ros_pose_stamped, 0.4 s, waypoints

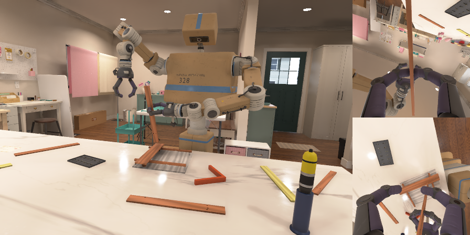R 404 -256 300, 0 0 -100, -97 24 0, 37, tips 0 -27 130, 0 26 131. L 387 -131 259, 0 -100 0, 94 0 -34, 0, tips 0 10 130, 0 -7 130. Base. Camera 1274 398 378, -91 -39 -16, -40 92 4
right_pose: {position: {x: 0.4036, y: -0.2560, z: 0.3005}, orientation: {x: 0.616, y: -0.788, z: -0.002, w: 0.000}}
right_gripper: {position: 0.0368}
right_thumb: {thumb_x: 0.0000, thumb_y: -0.0269, thumb_z: 0.1302}
right_index: {index_x: 0.0000, index_y: 0.0265, index_z: 0.1309}
left_pose: {position: {x: 0.3874, y: -0.1312, z: 0.2590}, orientation: {x: 0.406, y: 0.580, z: -0.578, w: 0.406}}
left_gripper: {position: 0.0004}
left_thumb: {thumb_x: 0.0000, thumb_y: 0.0102, thumb_z: 0.1297}
left_index: {index_x: 0.0000, index_y: -0.0068, index_z: 0.1304}
base: {forward: 0.0000, left: 0.0000, turn_left: 0.000}

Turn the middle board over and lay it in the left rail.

right_pose: {position: {x: 0.4044, y: -0.2565, z: 0.3013}, orientation: {x: 0.883, y: -0.470, z: -0.002, w: -0.001}}
right_gripper: {position: 0.0371}
right_thumb: {thumb_x: 0.0000, thumb_y: -0.0268, thumb_z: 0.1302}
right_index: {index_x: 0.0000, index_y: 0.0266, index_z: 0.1309}
left_pose: {position: {x: 0.3525, y: -0.1317, z: 0.2585}, orientation: {x: 0.614, y: 0.352, z: -0.355, w: 0.611}}
left_gripper: {position: 0.0000}
left_thumb: {thumb_x: 0.0000, thumb_y: -0.0028, thumb_z: 0.1207}
left_index: {index_x: 0.0000, index_y: 0.0130, index_z: 0.1155}
base: {forward: 0.0000, left: 0.0001, turn_left: 0.000}
